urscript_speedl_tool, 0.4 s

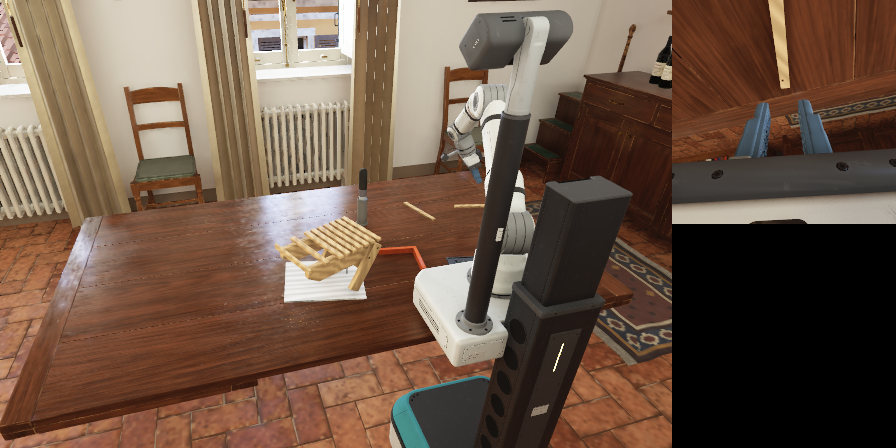R 563 745 1633, 45 89 2, -4 0 100, 26. Base. Camera 874, 0 50 86, 100 0 0

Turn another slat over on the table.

speedl(in_tool([0.150, -0.002, 0.037, -0.01, -0.66, 0.00]), a=5)
rq_move(195)
set_base([0.000, 0.000, 0.000])
